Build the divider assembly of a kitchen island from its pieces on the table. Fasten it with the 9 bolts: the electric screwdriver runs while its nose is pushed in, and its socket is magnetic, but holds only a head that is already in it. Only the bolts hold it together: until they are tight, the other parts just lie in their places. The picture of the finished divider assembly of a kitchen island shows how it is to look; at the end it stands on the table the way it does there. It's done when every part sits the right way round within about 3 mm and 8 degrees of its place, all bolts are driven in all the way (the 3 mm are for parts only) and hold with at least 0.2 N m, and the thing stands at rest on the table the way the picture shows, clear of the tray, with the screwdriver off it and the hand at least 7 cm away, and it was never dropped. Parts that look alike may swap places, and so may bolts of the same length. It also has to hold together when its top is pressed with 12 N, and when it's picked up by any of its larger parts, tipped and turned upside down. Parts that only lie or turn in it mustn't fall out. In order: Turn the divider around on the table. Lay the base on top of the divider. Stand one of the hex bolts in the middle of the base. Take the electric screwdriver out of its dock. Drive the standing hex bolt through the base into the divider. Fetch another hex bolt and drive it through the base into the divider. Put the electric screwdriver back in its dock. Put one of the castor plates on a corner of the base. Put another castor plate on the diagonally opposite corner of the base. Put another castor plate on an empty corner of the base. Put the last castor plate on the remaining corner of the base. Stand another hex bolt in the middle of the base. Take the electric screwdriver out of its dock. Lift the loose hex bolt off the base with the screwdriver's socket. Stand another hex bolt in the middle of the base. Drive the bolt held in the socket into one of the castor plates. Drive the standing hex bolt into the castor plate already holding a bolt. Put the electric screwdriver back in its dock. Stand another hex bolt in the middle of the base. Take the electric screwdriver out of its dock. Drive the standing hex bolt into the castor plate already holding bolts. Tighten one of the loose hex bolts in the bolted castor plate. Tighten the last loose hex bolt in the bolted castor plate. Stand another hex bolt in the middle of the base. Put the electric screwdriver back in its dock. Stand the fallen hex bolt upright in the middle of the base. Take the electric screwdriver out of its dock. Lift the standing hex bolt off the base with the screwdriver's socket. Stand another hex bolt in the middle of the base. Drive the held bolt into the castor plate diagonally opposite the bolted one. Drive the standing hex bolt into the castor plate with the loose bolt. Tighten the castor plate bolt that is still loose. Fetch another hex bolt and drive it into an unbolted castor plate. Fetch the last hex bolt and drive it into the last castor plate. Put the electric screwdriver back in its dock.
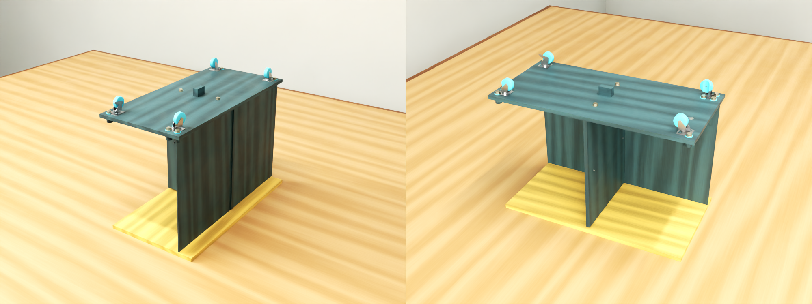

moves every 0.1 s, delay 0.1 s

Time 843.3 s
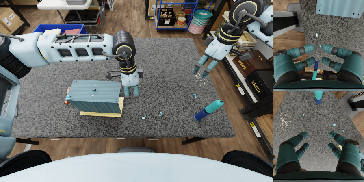C558 R571585333505600497430501429056t518464631i519536631m481536631r481464631e616548274 L498608315511599493496508600016t519516609i519484609m481484609r481516609e417545303 E500558

L538538485507490503500
L530544488
L522550491
L517555493
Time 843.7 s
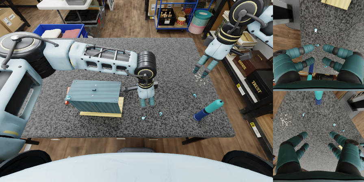C558 R570585333505600497430501429056t518464631i519536631m481536631r481464631e616548274 L510620311507600501484500599018t519517609i519483609m481483609r481517609e431548306 E500558

L513559494
L512560494
L511558494
L510552494
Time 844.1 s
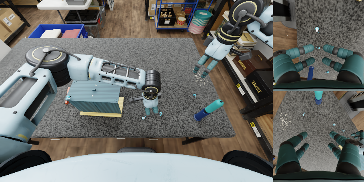C558 R570585333505600497430501429056t518464631i519536631m481536631r481464631e616548274 L516638309507600502483499599018t519517609i519483609m481483609r481517609e439557306 E500558

L507542495
L504530496
L501517497
L500508498
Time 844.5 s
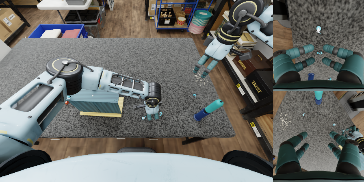C558 R570585333505600497430501429056t518464631i519536631m481536631r481464631e616548274 L519652308507600502483499599018t519517609i519483609m481483609r481517609e444566304 E500558

hold
hold
hold
hold
hold
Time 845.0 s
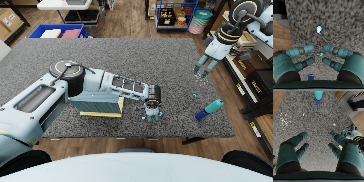C558 R570585333505600497430501429056t518464631i519536631m481536631r481464631e616548274 L519654308507600502483499599018t519517609i519483609m481483609r481517609e445567304 E500558

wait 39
L499500499500501500500
L497501498500508500500
L496502496500517500500m500499500r500501500
L493504495500529500500e498495501
L490505494500538500500t500501500i500499500
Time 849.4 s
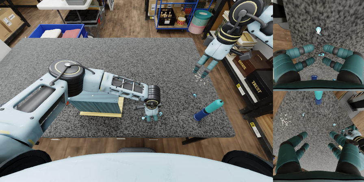C558 R570585333505600497430501429056t518464631i519536631m481536631r481464631e616548274 L519655307507600501493499600018t519517609i519483609m481483609r481517609e445567304 E500558

L488506494500545500500m500499500
L487507494500548500500r500501500
L487507494500549500500
L487507493500550500500t500501500i500499500m500499500
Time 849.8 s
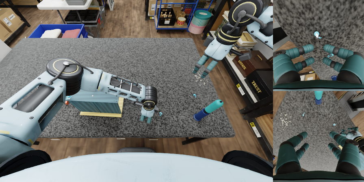C558 R570586333505600497430501429056t518464631i519536631m481536631r481464631e616548274 L515657305507600498541499591020t519518609i519482609m481482609r481518609e443566304 E500558

L487507493501550500500
L487507493501550500500m500499500r500501500
L486507494501550500500
L486507494500550501500t500501500i500499500m500499500
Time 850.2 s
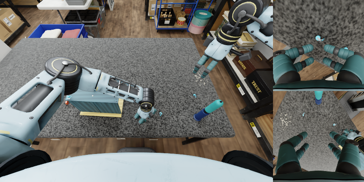C558 R570586333505600497430501429056t518464631i519536631m481536631r481464631e616548274 L512660303505600495583499556021t519519609i519481609m481481609r481519609e442565304 E500558

L486507494500550501500
L487507493500550500500r500501500
L487507493500549500500
L487508493501547500500
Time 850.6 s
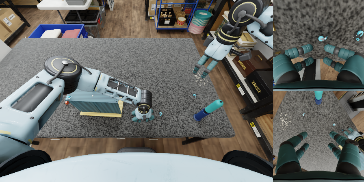C558 R570586333505600497430501429056t518464631i519536631m481536631r481464631e616548274 L507662301501600493600499505023t519520609i519481609m481480609r481520609e442564305 E500558

L490512495501536500500
L494516497500523500500
L497514498
hold
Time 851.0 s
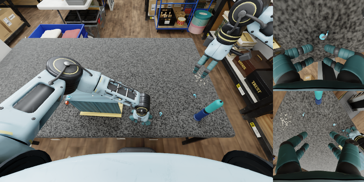C558 R570586333505600497430501429056t518464631i519536631m481536631r481464631e616548274 L505666300499600494594499467023t519520609i519480609m481480609r481520609e442565305 E500558

L499503499
hold
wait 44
L500500500
L501503504
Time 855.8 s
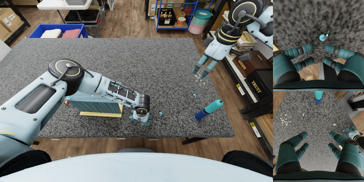C558 R570586333505600497430501429056t518464631i519536631m481536631r481464631e616548274 L505668300498600493594499466023t519520609i519480609m481480609r481520609e443566304 E500558

L503507509501500499500
L503510509
L502511506
hold
